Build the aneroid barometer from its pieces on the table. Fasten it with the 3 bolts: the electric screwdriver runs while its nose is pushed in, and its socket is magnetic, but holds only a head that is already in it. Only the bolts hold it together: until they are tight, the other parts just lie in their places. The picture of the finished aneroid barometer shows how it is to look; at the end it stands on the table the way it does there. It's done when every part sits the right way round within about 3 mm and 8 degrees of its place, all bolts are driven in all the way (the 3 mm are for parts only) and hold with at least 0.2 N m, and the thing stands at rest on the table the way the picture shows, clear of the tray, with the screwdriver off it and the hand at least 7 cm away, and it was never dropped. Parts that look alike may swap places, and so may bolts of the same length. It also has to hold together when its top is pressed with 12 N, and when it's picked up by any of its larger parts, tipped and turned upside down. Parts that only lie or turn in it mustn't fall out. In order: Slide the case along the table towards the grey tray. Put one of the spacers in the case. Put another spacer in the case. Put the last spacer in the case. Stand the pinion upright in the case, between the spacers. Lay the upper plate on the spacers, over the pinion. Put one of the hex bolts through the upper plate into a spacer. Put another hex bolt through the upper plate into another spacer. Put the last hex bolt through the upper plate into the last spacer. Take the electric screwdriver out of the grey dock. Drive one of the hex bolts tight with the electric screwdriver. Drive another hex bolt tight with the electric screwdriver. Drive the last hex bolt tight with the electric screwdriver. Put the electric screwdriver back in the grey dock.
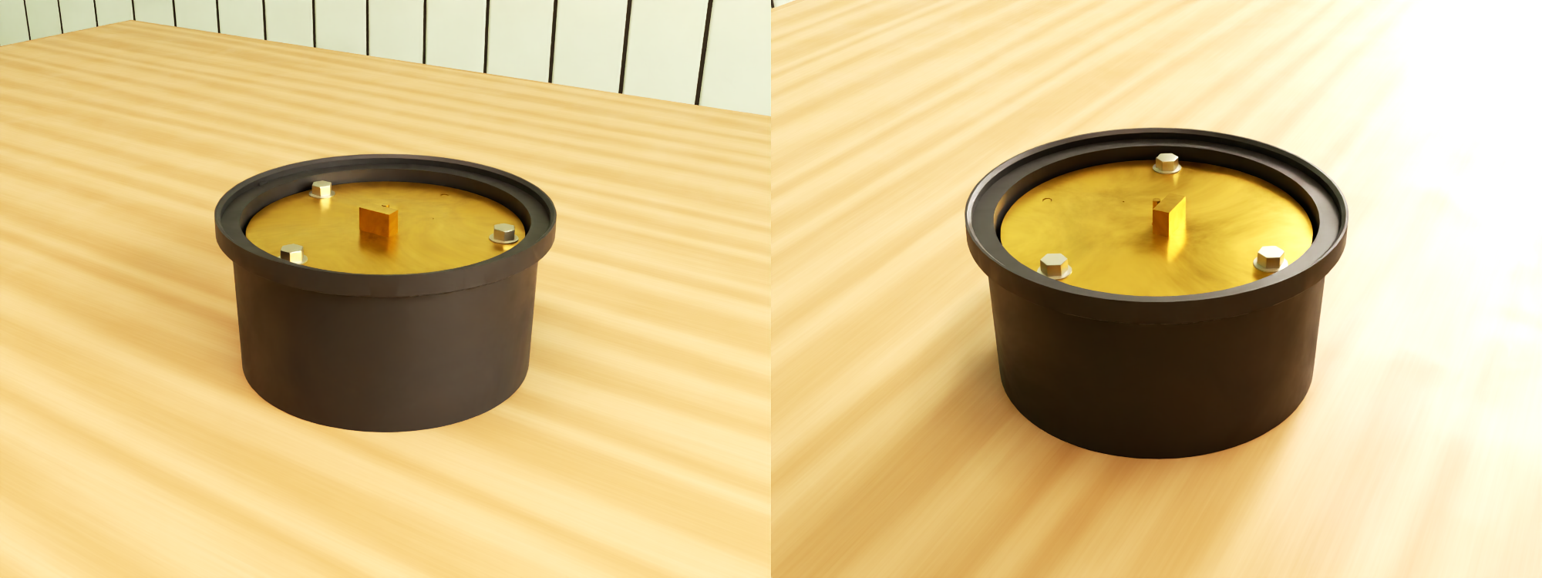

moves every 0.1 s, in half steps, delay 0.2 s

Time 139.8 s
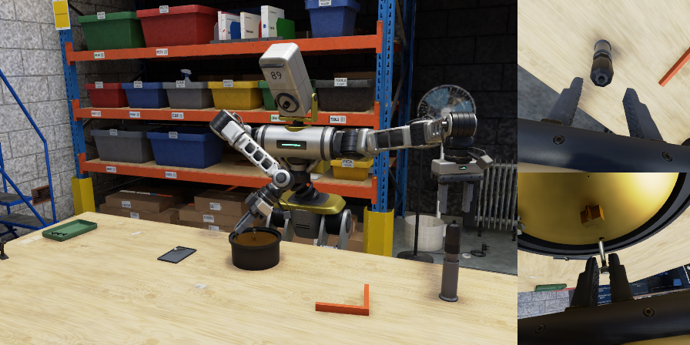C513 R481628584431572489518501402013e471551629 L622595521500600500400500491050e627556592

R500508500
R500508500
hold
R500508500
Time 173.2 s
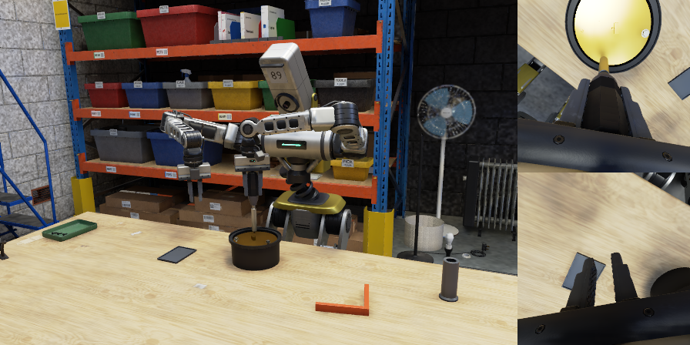C513 R443617631500600500597500522019e414555697 L494604602501600500400501491034e564542588

L500512500
hold
L499510498
L499510498
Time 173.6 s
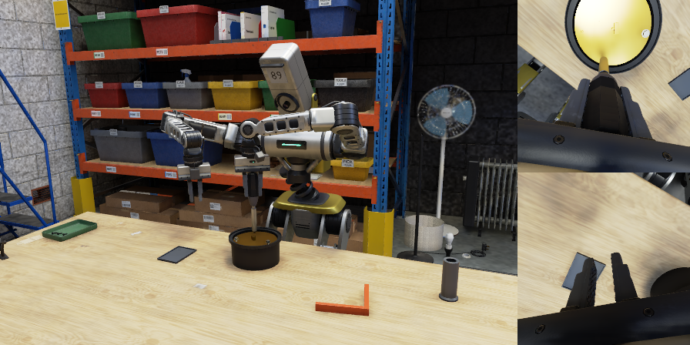C513 R443617631500600500597500522019e414555697 L494605602501600499400501491034e564542588

L499512498
hold
hold
hold
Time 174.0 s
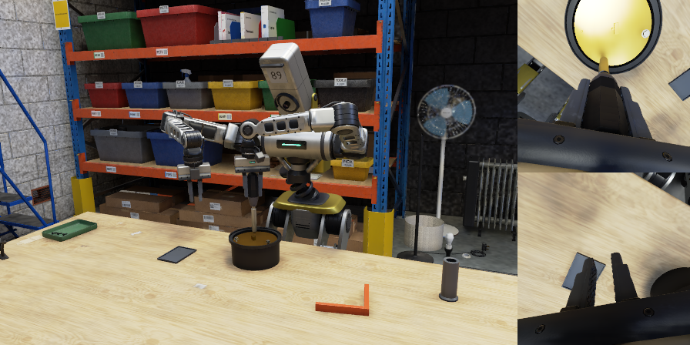C513 R443617631500600500597500522019e414555697 L494605602501600500400501491034e564542588

L499510498
hold
L499512498
hold
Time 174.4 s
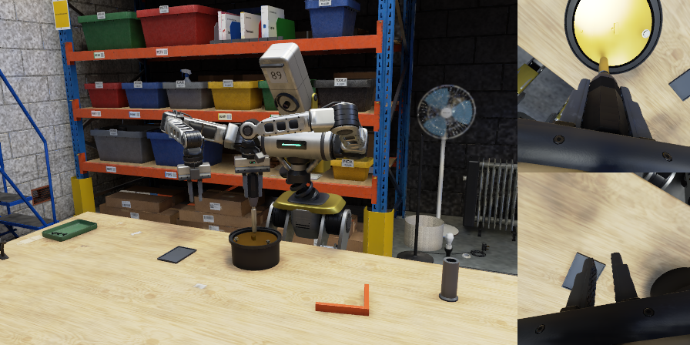C513 R443617631500600500597500522019e414555697 L494605602501600500400501491034e564543588

hold
hold
L498510501
hold
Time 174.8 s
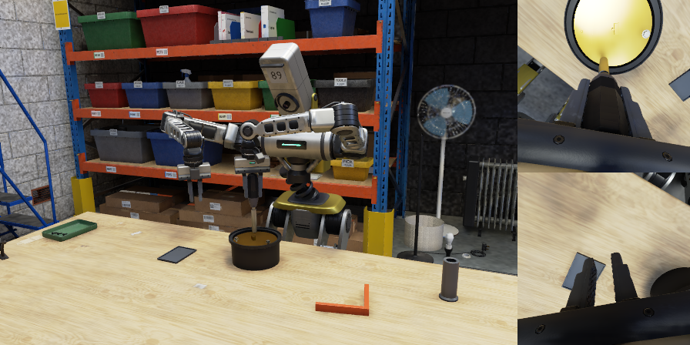C513 R443617631500600500597500522019e414555697 L494606602501600500400501491034e564543588

L500510500
L499512498
hold
hold
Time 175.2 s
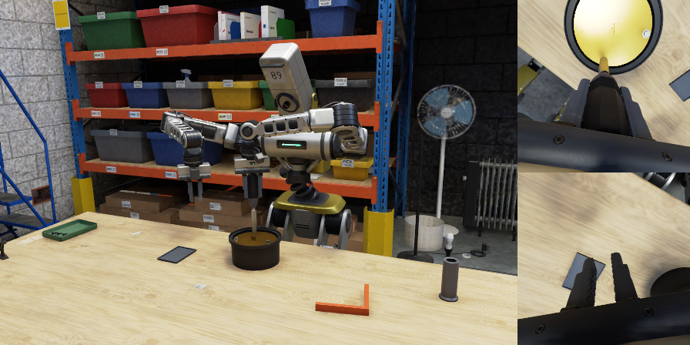C513 R443617631500600500597500522019e414555697 L494606602501600499400501491034e564543588

L500512500
L500512500
hold
L498512499
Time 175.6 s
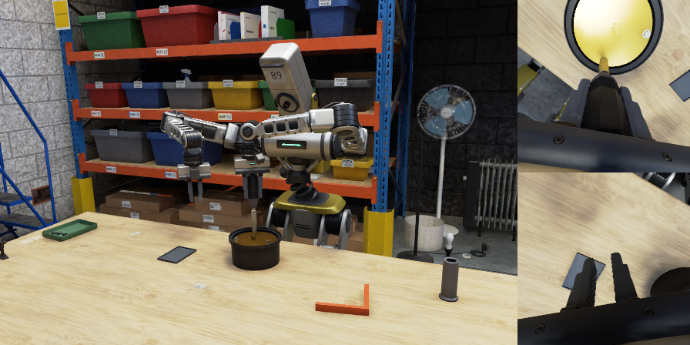C513 R443617631500600500597500522019e414555697 L494606602501600499400501490034e564543587

L498514499
hold
L500514500
hold
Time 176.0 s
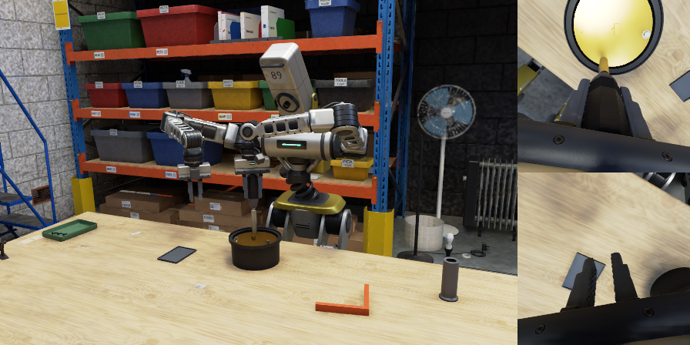C513 R443617631500600500597500522019e414555697 L494606602501600499400501491034e564543588

hold
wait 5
L498510499
L498506499
L499500498
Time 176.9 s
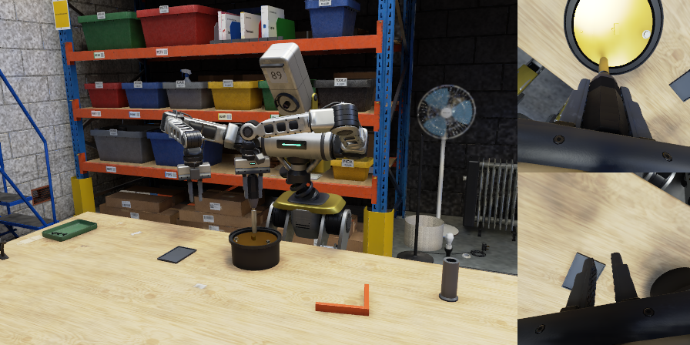C513 R443617631500600500597500522019e414555697 L494606602501600499400501491034e564543588

L499492498
L499486498
L499482498
L499478498
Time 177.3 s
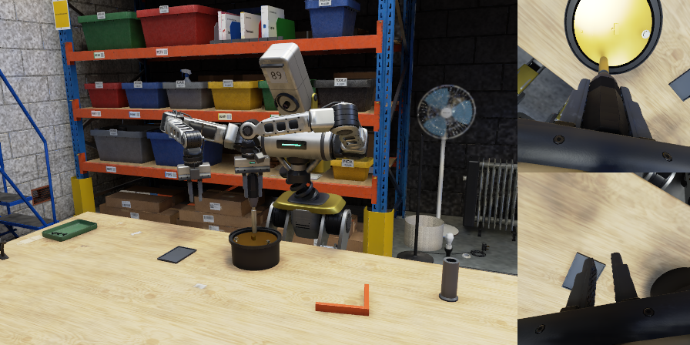C513 R443617631500600500597500522019e414555697 L494605602501600500400501491034e564542588

L498486499
L489492491
L478492481
L465492466
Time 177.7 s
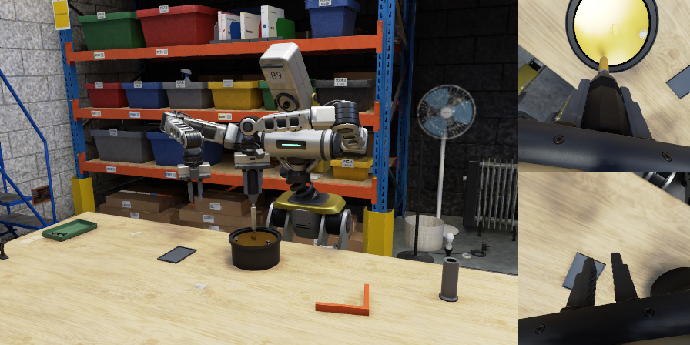C513 R443617631500600500597500522019e414555697 L494602601500600499400500491034e564541588

L458494454
L457494452502500501500
L466494460
L478494475
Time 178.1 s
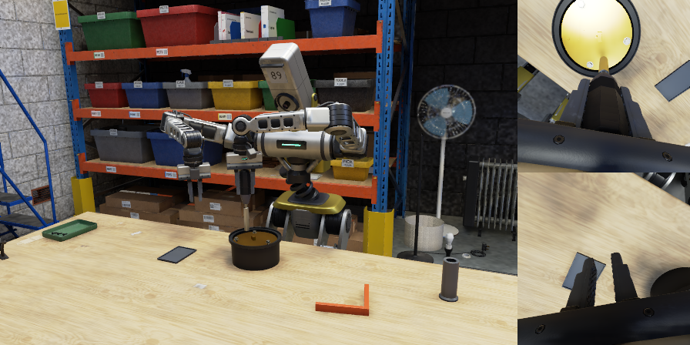C513 R443617631500600500597500522019e414555697 L486601593501600500400501491034e557544590

L490496486
hold
hold
hold
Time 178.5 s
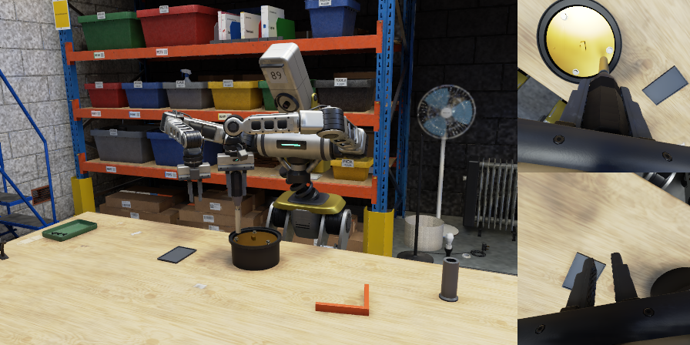C513 R443617631500600500597500522019e414555697 L482600588500600501400500491034e554546591

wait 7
L499500496
L495502489
L494504485498500499500
L493506483
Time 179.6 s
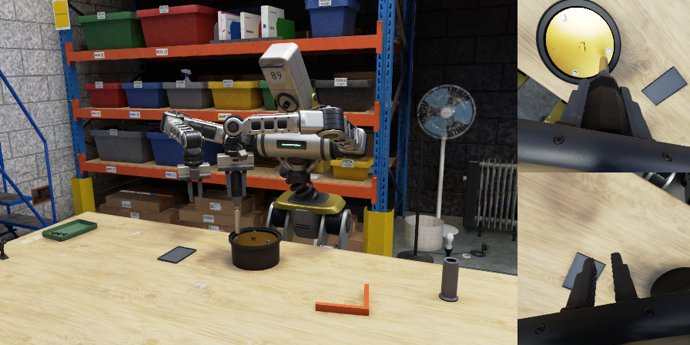C513 R443617631500600500597500522019e414555697 L482600588500600500400500491034e554546591

L496506485
hold
L499500498
L501502502
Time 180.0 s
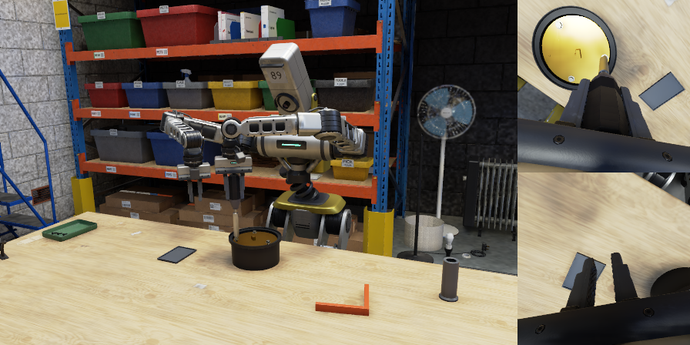C513 R443617631500600500597500522019e414555697 L480602584501600500400501491034e552547591

L501508502
L500510500
L502514499
L502516499
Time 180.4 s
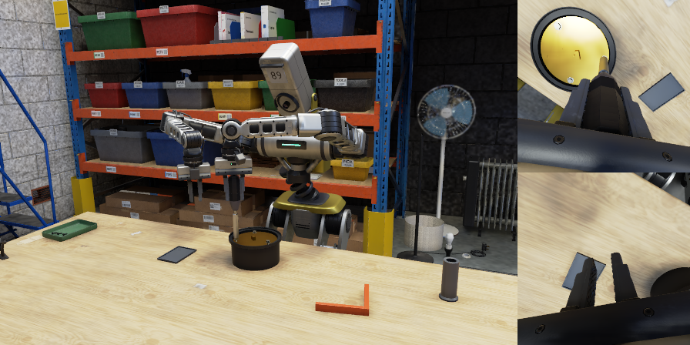C513 R443617631500600500597500522019e414555697 L480603584500600499400500491034e552547591

L502514499
L500512500
hold
hold
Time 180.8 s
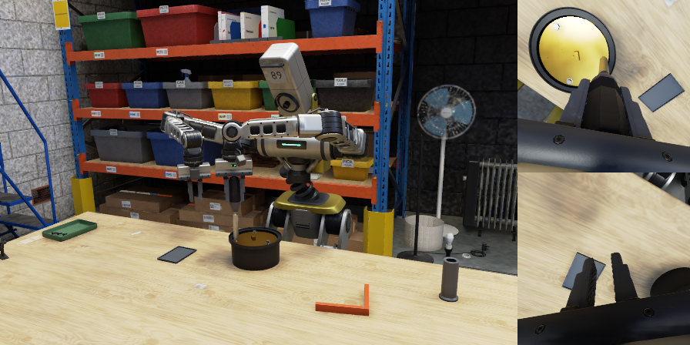C513 R443617631500600500597500522019e414555697 L480604584500600499400500491034e552548590

hold
hold
L502508499
L502512499
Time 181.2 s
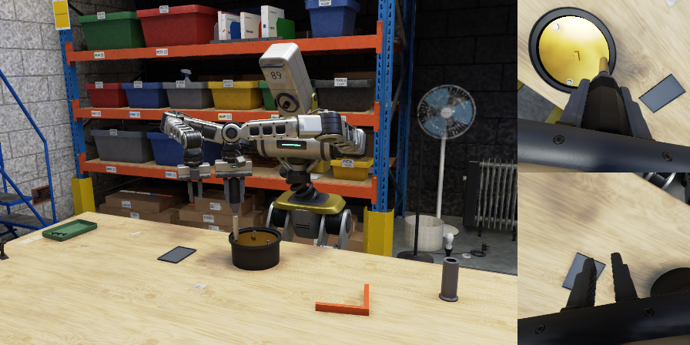C513 R443617631500600500597500522019e414555697 L480604584500600500400500491034e552548590

L500512500
L500512500
hold
L499510498
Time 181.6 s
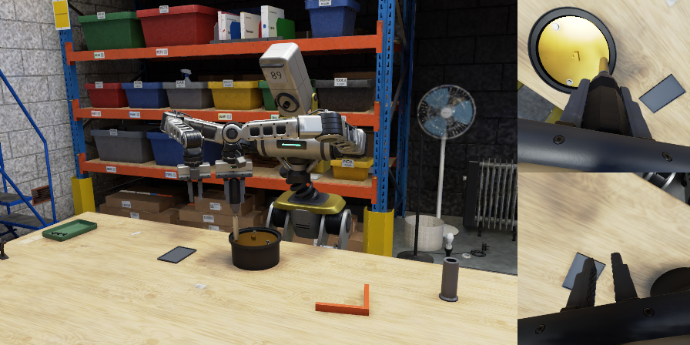C513 R443617631500600500597500522019e414555697 L480605584500600499400500491034e552549590

L498510499
hold
L500510500
hold
